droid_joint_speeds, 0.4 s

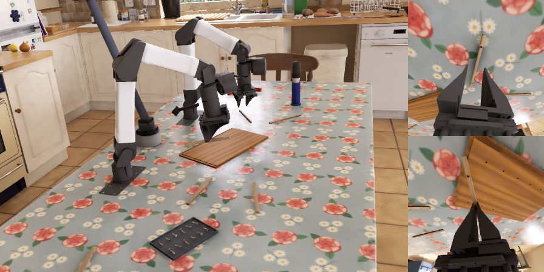R joints 40 8 105 58 91 28, 283 -93 835, 13 8 -99, -21 98 5, 5. L joints -5 -2 122 59 90 -62, 289 357 813, 1 0 -100, 84 54 1, 33. Camera 767 -1321 1389, -34 86 -38, 94 34 -7

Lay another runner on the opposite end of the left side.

[-0.10, 0.07, 0.03, 0.07, -0.02, 0.59, 0.98, 0.00, 0.00, 0.00, 0.00, 0.00, 0.00, 0.55]
